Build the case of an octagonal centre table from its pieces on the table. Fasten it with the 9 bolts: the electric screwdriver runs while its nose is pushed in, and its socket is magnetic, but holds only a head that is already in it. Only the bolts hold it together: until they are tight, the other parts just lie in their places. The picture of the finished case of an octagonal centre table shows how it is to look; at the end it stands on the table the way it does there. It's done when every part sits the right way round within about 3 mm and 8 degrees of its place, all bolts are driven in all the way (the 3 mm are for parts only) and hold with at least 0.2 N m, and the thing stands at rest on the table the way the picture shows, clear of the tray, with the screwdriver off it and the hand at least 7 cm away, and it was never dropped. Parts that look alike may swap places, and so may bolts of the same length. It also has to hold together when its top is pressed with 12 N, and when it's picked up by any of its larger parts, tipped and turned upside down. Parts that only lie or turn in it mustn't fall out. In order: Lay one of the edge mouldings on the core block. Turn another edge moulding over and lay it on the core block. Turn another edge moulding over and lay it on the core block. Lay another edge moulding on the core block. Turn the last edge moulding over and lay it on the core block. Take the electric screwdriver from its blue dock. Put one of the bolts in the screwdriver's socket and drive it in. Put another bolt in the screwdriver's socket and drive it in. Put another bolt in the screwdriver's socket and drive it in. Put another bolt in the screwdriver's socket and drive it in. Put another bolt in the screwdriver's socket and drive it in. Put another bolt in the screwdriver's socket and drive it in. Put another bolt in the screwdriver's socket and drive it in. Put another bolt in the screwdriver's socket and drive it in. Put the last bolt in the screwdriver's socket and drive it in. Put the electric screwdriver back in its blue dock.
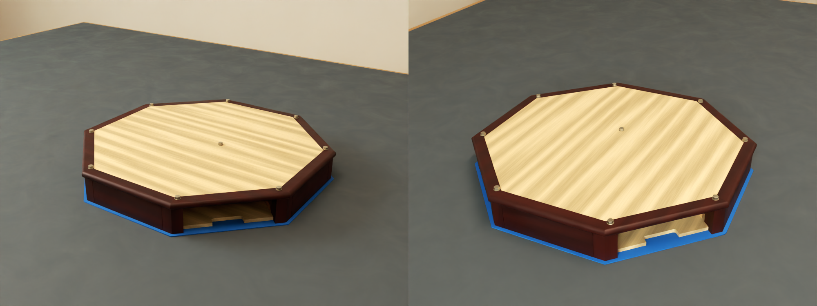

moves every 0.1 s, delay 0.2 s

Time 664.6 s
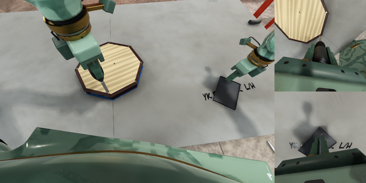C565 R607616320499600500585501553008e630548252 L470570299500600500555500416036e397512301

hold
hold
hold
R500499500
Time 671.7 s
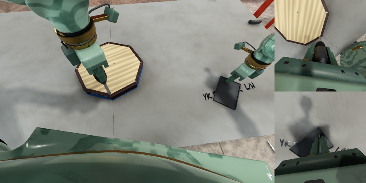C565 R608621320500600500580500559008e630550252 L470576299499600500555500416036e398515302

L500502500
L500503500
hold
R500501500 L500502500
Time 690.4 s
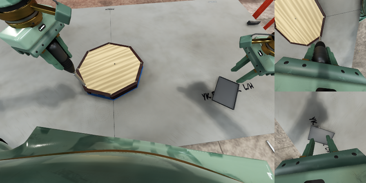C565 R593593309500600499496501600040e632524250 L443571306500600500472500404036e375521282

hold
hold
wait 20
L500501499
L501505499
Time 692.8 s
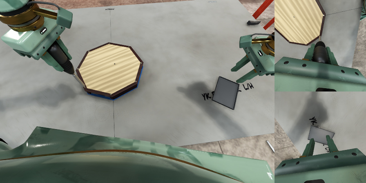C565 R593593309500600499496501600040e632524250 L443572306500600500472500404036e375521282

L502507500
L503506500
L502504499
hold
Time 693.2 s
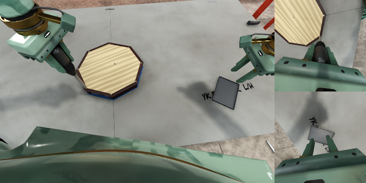C565 R593593309500600499496501600040e632524250 L444575306500600500472500404036e376522283

hold
L500499500
hold
L500500499
hold
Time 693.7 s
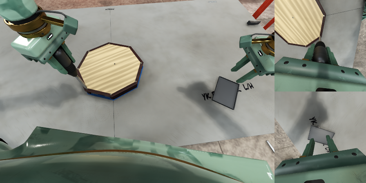C565 R593593309500600499496501600040e632524250 L444576306500600500472500404036e376522283

L500500499
L500500500
L500500500
L500500499
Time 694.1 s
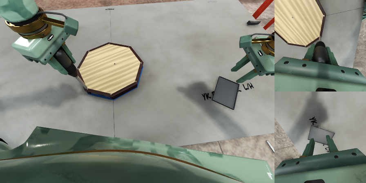C565 R593593309500600499496501600040e632524250 L444576306500600500472500404036e376523283

hold
hold
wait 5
L500500500
L500501500
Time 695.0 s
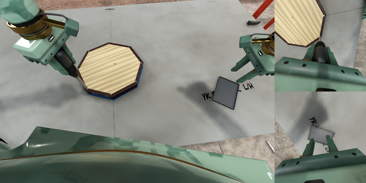C565 R593593309500600499496501600040e632524250 L444577306500600500472500404036e376523283

L500502500
L500502499
L500501499
L500501500
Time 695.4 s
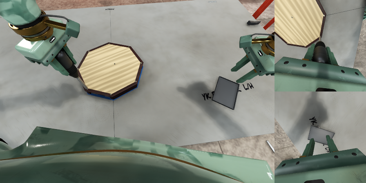C565 R593593309500600499496501600040e632524250 L444578306500600500472499404036e376523283

L500502500
L500503499
hold
L500502500
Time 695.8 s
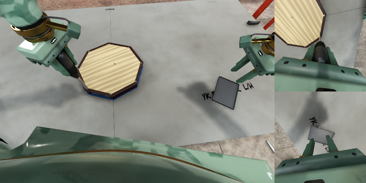C565 R593593309500600499496501600040e632524250 L444579307500600500472500404036e376524283

hold
hold
hold
hold
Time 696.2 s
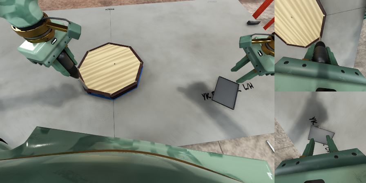C565 R593593309500600499496501600040e632524250 L444579307500600500472499404036e376524283

hold
hold
hold
hold
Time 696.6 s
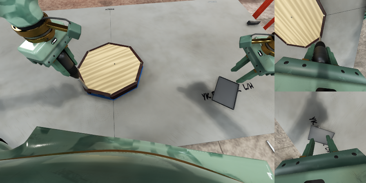C565 R593593309500600499496501600040e632524250 L444579307499600499472499404036e376524283

L499502500
hold
L500503499
hold
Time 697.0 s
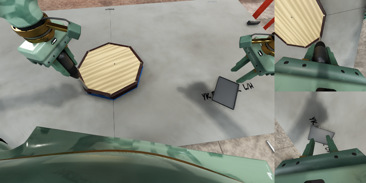C565 R593593309500600499496501600040e632524250 L444579307500600499472499404036e375524283

hold
hold
hold
L500503500500500500500
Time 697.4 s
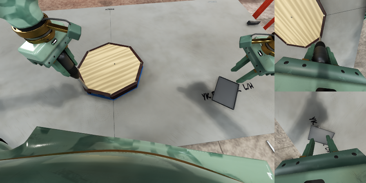C565 R593593309500600499496501600040e632524250 L444579306500600500472500404036e376524283

hold
hold
hold
L499503499
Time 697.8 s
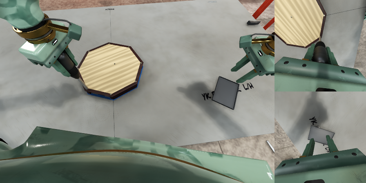C565 R593593309500600499496501600040e632524250 L444579307499600500472500404036e376524283

hold
hold
L500503500
hold
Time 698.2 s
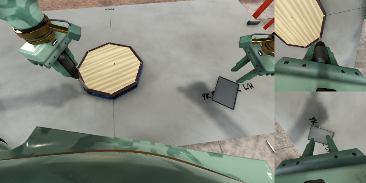C565 R593593309500600499496501600040e632524250 L444580306500600500472500404036e375524283

hold
L499503500
hold
hold
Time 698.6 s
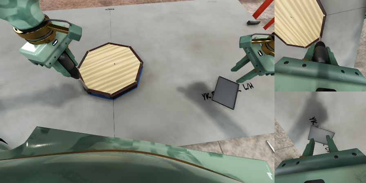C565 R593593309500600499496501600040e632524250 L444580307500600500472500404036e376524283

L500503499
hold
hold
L499503500
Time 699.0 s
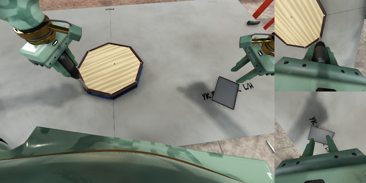C565 R593593309500600499496501600040e632524250 L444580306500600500472500404036e376524283

hold
L500503500
L500503499
hold
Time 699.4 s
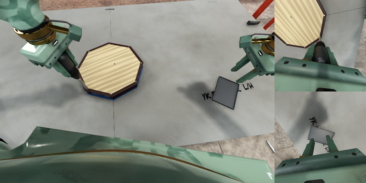C565 R593593309500600499496501600040e632524250 L444580307500600500472500404036e376524283

hold
L499504500
hold
hold
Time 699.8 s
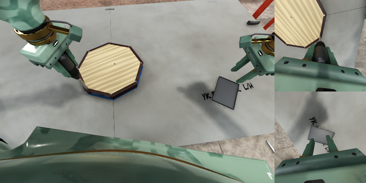C565 R593593309500600499496501600040e632524250 L444580307500600500472500404036e375524283

hold
hold
hold
hold
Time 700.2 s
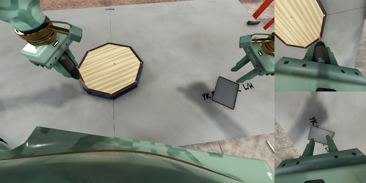C565 R593593309500600499496501600040e632524250 L444581307500600500472500404036e375525283

hold
hold
hold
hold
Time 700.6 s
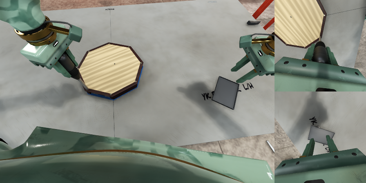C565 R593593309500600499496501600040e632524250 L444581307500600500472500404036e375525283

hold
hold
hold
hold
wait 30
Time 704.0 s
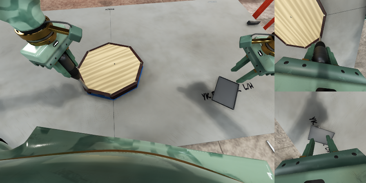C565 R593593309500600499496501600040e632524250 L444581307500600500472500404036e375525283

hold
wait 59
L500502499
hold
L500501499
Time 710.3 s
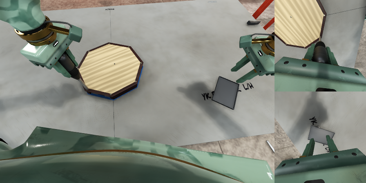C565 R593593309500600499496501600040e632524250 L444581307500600500472500404036e375525283

L500499500
L499497500
L500495500
L500491499
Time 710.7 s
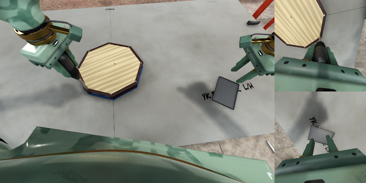C565 R593593309500600499496501600040e632524250 L444580306499600500472500404036e376524283

L500481499
L500473499
L500469500
L500468500
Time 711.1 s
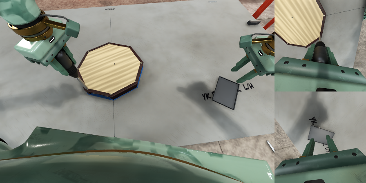C565 R593593309500600499496501600040e632524250 L444574306500600500472500404036e376522283

L500473500
L500480500
L500488500
hold
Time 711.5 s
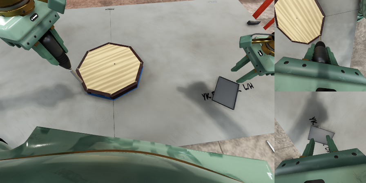C565 R593593309500600499496501600040e632524250 L444563307500600500472500404036e376517282

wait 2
L500499499
hold
B499504502
B497513508
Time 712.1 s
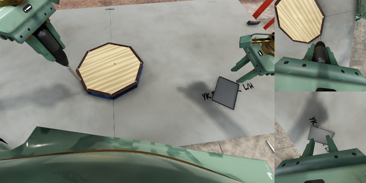C565 R593593309500600499496501600040e632524250 L444561306500600500472500404036e377517282

B495525515
B493536522
B491542526
B490544527
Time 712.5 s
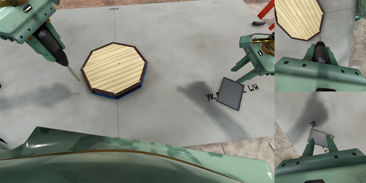C565 R593593309499600499496501600040e629524251 L444561306499600500472500404036e373517281

B490543525
B492537522
B495526516
B497514509
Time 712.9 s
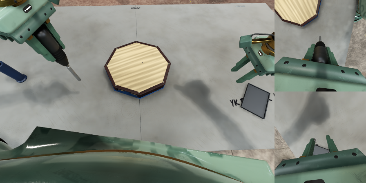C565 R593593309500600499496501600040e630524251 L444561307500600500472500404036e375517281

B499509505
B499516509
B498528517
R495497500 B497538524
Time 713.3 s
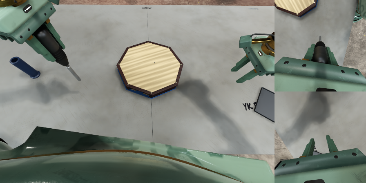C565 R593593309499600499496501600040e629524251 L444561307499600500472500404036e374517282

B496545528
B496546528
B496542526
B497534521
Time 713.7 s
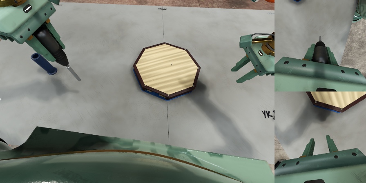C565 R593593309500600499496501600040e629524251 L444561306500600500472500404036e374517281

B498523514
hold
hold
hold
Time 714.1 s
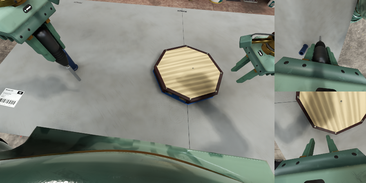C565 R593592309500600499496501600040e633524250 L444561307500600500472500404036e377517282

hold
hold
hold
hold
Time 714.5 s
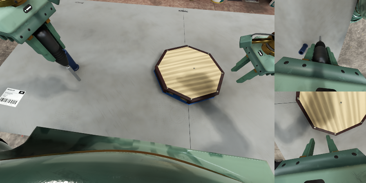C565 R593593309500600499496501600040e632524250 L444561307500600500472500404036e377517282

hold
hold
hold
hold
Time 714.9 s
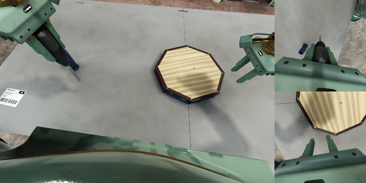C565 R593593309500600499496501600040e632524250 L444561307500600500472500404036e377517282

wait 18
R500497499 L497496503
R500493499 L494493507
R500489500 L488489515
R500488500 L481484523
